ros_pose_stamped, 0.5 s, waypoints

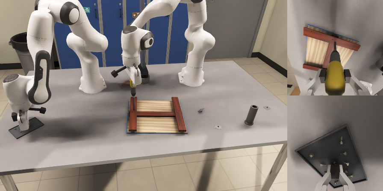R 420 -694 780, 0 0 -100, 97 24 1, 0. L 393 -121 985, 0 4 -100, -98 -18 0, 34. Camera 1417 -241 1576, -82 14 -55, 16 99 2
right_pose: {position: {x: 0.4203, y: -0.6935, z: 0.7796}, orientation: {x: 0.616, y: 0.787, z: 0.002, w: 0.001}}
right_gripper: {position: 0.0000}
left_pose: {position: {x: 0.3927, y: -0.1215, z: 0.9852}, orientation: {x: -0.766, y: 0.642, z: 0.015, w: 0.015}}
left_gripper: {position: 0.0340}

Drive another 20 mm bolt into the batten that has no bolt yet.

right_pose: {position: {x: 0.4202, y: -0.6933, z: 0.7784}, orientation: {x: 0.616, y: 0.788, z: 0.003, w: 0.001}}
right_gripper: {position: 0.0004}
left_pose: {position: {x: 0.3948, y: -0.1204, z: 0.9852}, orientation: {x: -0.767, y: 0.642, z: 0.015, w: 0.014}}
left_gripper: {position: 0.0000}
